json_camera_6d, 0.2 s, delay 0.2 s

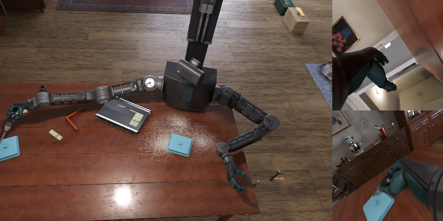R -914 48 1454, -53 85 -3, -80 -49 34, 27, tips 15 27 124, 21 69 125, 4 69 124, -12 66 122. L 439 407 1371, 83 48 -27, 55 -65 53, 75, tips 15 -2 125, 21 -92 126, 4 -92 125, -12 -92 122. Base. Camera 1419, 8 -59 -80
{"right": {"position": [-0.914, 0.048, 1.454], "rotation": [-0.272, -0.209, -0.939, -0.802, -0.491, 0.341], "gripper": 0.027, "thumb": [0.015, 0.027, 0.124], "index": [0.021, 0.069, 0.125], "middle": [0.004, 0.069, 0.124], "ring": [-0.012, 0.066, 0.122]}, "left": {"position": [0.439, 0.407, 1.371], "rotation": [-0.083, 0.590, 0.803, 0.549, -0.645, 0.531], "gripper": 0.075, "thumb": [0.015, -0.002, 0.125], "index": [0.021, -0.092, 0.126], "middle": [0.004, -0.092, 0.125], "ring": [-0.012, -0.092, 0.122]}, "base": [0.000, 0.000, 0.000]}

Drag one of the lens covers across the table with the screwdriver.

{"right": {"position": [-0.914, 0.047, 1.453], "rotation": [-0.271, -0.211, -0.939, -0.802, -0.491, 0.341], "gripper": 0.012, "thumb": [0.021, 0.061, 0.110], "index": [0.020, 0.045, 0.116], "middle": [0.005, 0.061, 0.121], "ring": [-0.012, 0.066, 0.122]}, "left": {"position": [0.439, 0.407, 1.371], "rotation": [-0.083, 0.590, 0.803, 0.549, -0.645, 0.531], "gripper": 0.075, "thumb": [0.015, -0.002, 0.125], "index": [0.021, -0.092, 0.126], "middle": [0.004, -0.092, 0.125], "ring": [-0.012, -0.092, 0.122]}, "base": [0.000, 0.000, 0.000]}
